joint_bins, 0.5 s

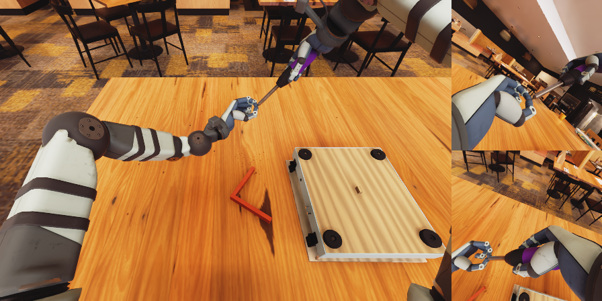R joints 139 21 50 63 57 -41 -14, 609 -162 293, -13 46 -88, 94 -22 -26, 24, tips 6 11 104, 17 48 106, 4 47 106, -11 40 102. L joints 105 10 33 85 -55 27 13, 595 -97 195, 3 -99 10, -99 -5 -15, 0, tips 14 -34 90, 17 -44 91, 6 -37 57, -8 -35 51. Torso joints 587. Base. Head 0 50. Camera 133 -1 556, 64 0 -77, 0 -100 0

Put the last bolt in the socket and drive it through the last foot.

128 128 128 127 128 128 128 28 128 128 128 128 128 128 128 128 128 128 128 128 188 128 129 169 226 127 175 0 128 128 128 128 128 128 128 128 128 128 128 128 128 128 128 128 128 128
